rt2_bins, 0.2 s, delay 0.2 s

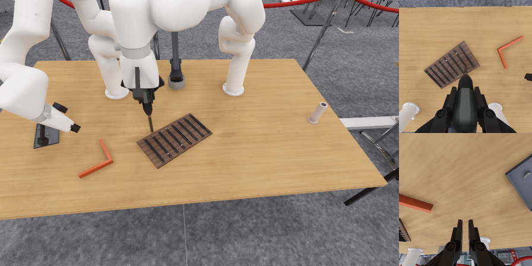R 387 -444 846, -34 23 -91, -53 -85 -2, 10. L 473 -111 1074, -1 1 -100, -1 -100 -1, 30. Camera 1005 -18 1514, -63 11 -77, 11 99 6

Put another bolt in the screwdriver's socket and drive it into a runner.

0 126 100 121 124 123 134 226 128 128 128 128 128 128 255
